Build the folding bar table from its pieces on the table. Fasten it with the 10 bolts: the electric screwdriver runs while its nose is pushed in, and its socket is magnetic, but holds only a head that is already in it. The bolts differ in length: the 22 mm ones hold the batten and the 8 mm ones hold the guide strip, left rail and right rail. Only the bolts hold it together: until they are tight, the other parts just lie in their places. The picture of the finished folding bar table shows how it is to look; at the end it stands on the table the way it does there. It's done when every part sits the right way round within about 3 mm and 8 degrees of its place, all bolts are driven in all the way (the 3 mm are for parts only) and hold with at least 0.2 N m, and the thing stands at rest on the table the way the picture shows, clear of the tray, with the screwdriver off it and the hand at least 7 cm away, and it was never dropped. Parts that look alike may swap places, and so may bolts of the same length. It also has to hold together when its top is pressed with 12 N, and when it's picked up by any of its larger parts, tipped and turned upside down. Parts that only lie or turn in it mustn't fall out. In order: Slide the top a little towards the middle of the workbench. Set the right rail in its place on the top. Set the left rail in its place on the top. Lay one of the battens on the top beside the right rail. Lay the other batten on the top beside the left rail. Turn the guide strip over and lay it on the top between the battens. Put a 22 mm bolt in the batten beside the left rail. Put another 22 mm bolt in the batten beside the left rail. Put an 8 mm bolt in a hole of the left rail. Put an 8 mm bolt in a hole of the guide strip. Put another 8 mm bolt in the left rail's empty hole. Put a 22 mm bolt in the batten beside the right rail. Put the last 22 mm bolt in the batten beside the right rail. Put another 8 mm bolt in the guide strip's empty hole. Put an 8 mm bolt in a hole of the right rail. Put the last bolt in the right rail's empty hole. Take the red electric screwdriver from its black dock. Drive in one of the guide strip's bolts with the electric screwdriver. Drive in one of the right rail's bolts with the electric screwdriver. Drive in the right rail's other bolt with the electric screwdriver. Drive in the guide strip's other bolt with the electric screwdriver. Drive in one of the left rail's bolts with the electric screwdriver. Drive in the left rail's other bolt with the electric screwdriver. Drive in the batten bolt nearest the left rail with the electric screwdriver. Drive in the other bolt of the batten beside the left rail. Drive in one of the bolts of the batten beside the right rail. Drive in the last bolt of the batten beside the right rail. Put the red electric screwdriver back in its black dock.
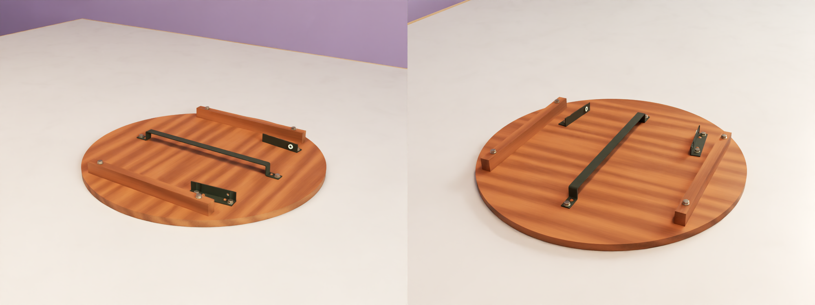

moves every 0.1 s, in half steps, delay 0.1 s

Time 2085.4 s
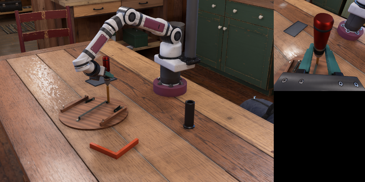C524 R465652628533552579592501462030

hold
hold
hold
hold
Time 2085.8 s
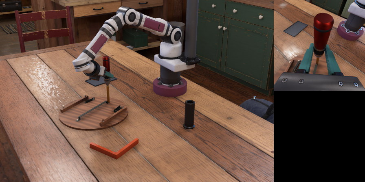C524 R465652628533552579592501462030

hold
hold
hold
hold
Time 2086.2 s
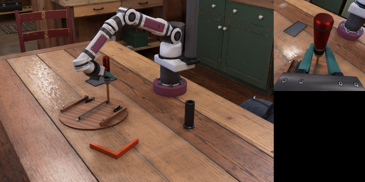C524 R465652628533552579592501461030

hold
hold
hold
hold
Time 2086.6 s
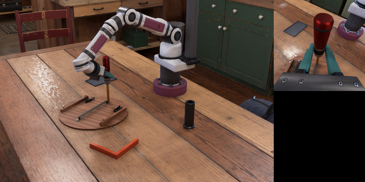C524 R465652628533552579592501461030

hold
hold
hold
hold
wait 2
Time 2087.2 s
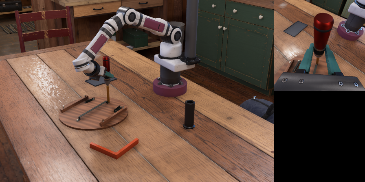C524 R465652628533552579592501461030

hold
hold
hold
hold
hold
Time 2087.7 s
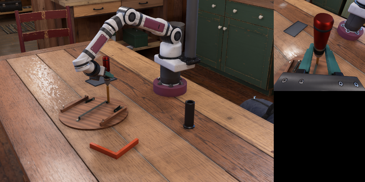C524 R465652628533552579592501461030

hold
hold
hold
hold
hold
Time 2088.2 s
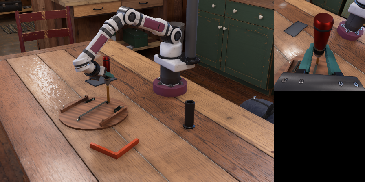C524 R465652628533552579592501461030

hold
hold
hold
hold
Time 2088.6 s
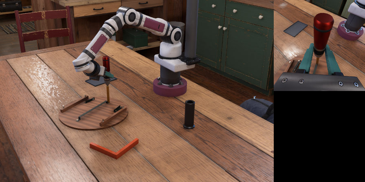C524 R465652628533552579592501461030

hold
hold
hold
hold
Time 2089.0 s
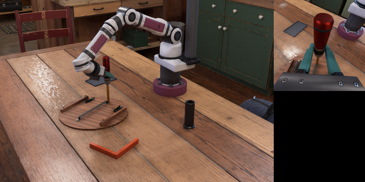C524 R465652628533552579592501461030

hold
hold
hold
hold
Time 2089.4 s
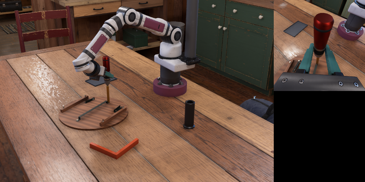C524 R465652628533552579592501461030

hold
hold
hold
hold
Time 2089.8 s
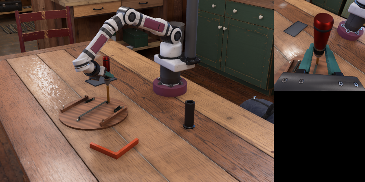C524 R465652628533552579592501461030

hold
hold
hold
hold
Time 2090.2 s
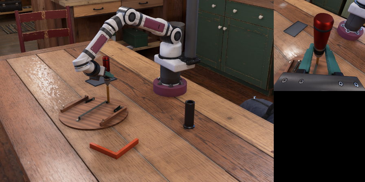C524 R465652628533552579592501461030

hold
hold
hold
hold
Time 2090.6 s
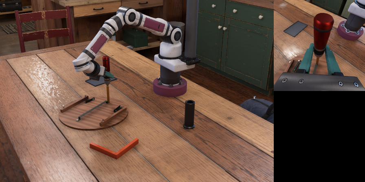C524 R465652628533552579592501461030

hold
hold
R500502500
R502496498500500500500
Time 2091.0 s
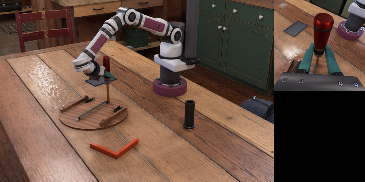C524 R465652628533552579592501461030

R505494493504500503500
R510498490507500507500
R515500486510500512500
R519502483514500515500
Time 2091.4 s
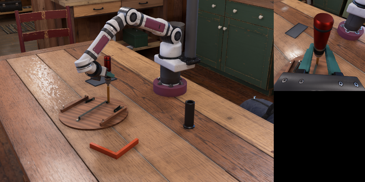C524 R467651626530550582592507462030

R522502480515502517500
R522504478517502517500
R522506478517502517500
R524506478517500517500
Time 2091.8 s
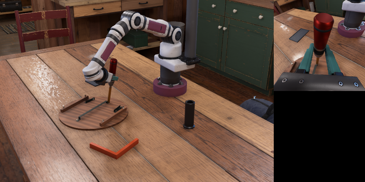C524 R472652622523542588590525464030

R522506480515500517500
R518508481512502514500
R512506488508502510500
R508502491505500505500
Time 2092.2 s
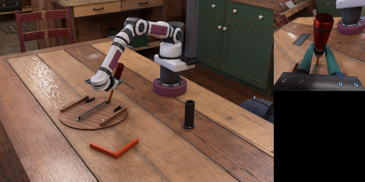C524 R476653617519534592586540468030

R503488496504500503500
R500470500
R504462499495498495500
R509466496488498486500
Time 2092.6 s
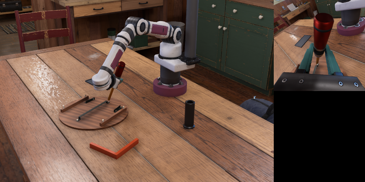C524 R477649617518533593585541468030

R511476494483496481500
R511484496480496478500
R511490496478496476500
R511494494476496475500
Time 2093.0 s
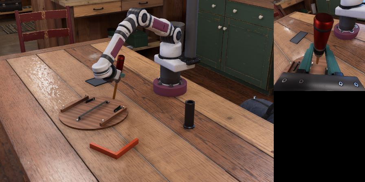C524 R479645616521543588591523466030

R509496494478496478500
R507498493483496481500
R507498497488498486500
hold
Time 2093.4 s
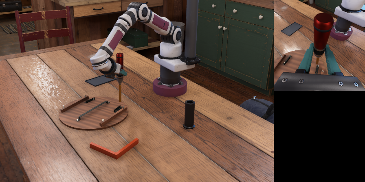C524 R481644614527552581595503467030

R500500500
hold
hold
hold
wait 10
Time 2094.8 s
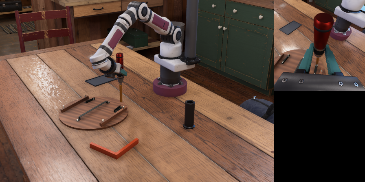C524 R481644614527553580594501467030

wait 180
R500504498
R501512494500504500500
R501518492
R499516494500504500500
R498512498
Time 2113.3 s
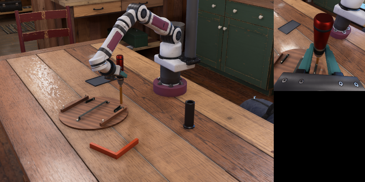C524 R481647613529552580594501465030

hold
hold
R500498498
hold
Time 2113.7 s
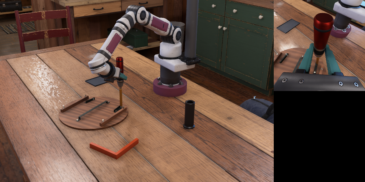C524 R481648613530553580593501464030

hold
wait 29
R500498502500498500500
hold
hold
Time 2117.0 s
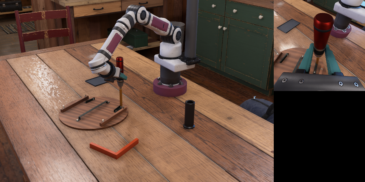C524 R481648613529553580594501465030

R500500500
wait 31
R500502500
R500504500
R500504500
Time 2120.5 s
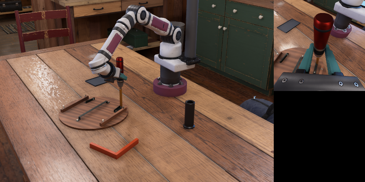C524 R481649613529553580594501465030

R500504500
R500504500
hold
R500500498
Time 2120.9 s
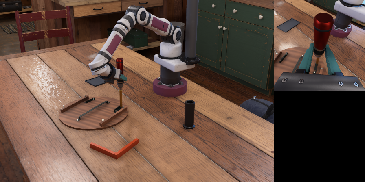C524 R481650613529553580594501465030

R500502500
R500502500
hold
hold
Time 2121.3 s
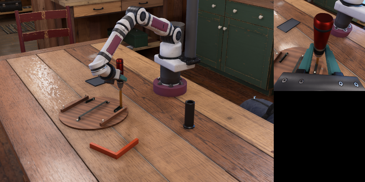C524 R481650613529552580594502465030

R498500500
hold
R498500502
hold
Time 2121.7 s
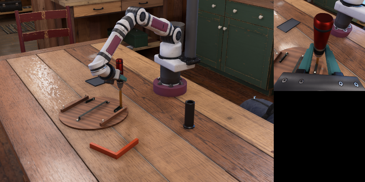C524 R481650613529552580594501465030

hold
hold
hold
R500502500
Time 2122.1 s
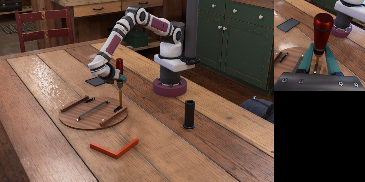C524 R481650613529552580594501465030

R500504500
R500506500
R500506500
R500506500
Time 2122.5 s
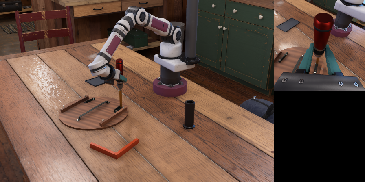C524 R481651613529552580594501465030

R500508500
hold
hold
hold
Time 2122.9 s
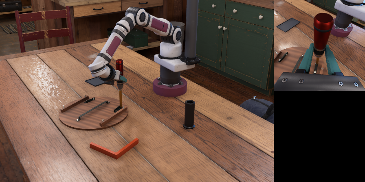C524 R481651613529552580594501465030

R500506500
hold
hold
hold
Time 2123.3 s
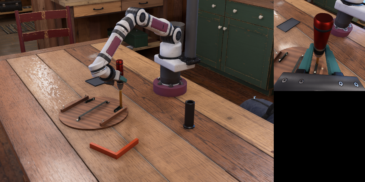C524 R481651613529552580594501465030

hold
hold
hold
hold
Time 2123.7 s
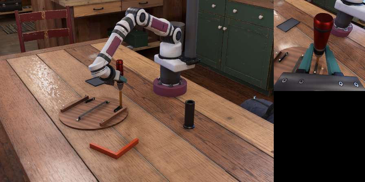C524 R481652613529552580594501465030

hold
hold
hold
hold
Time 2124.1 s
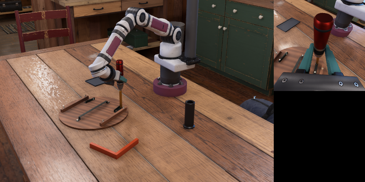C524 R481652613529552580594501465030

hold
hold
hold
hold
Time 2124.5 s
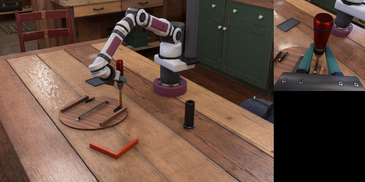C524 R481652613529552580594501465030

hold
hold
hold
hold
